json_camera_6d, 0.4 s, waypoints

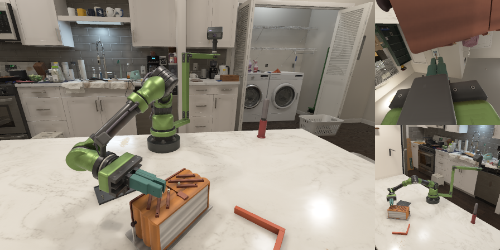R -64 137 396, 92 27 -28, 37 -34 86, 6. Camera 417, 0 -94 -33
{"arm": {"position": [-0.064, 0.137, 0.396], "rotation": [-0.131, 0.900, 0.415, 0.366, -0.345, 0.865], "gripper": 0.006}}

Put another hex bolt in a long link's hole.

{"arm": {"position": [-0.063, 0.143, 0.398], "rotation": [-0.123, 0.902, 0.414, 0.365, -0.346, 0.864], "gripper": 0.000}}
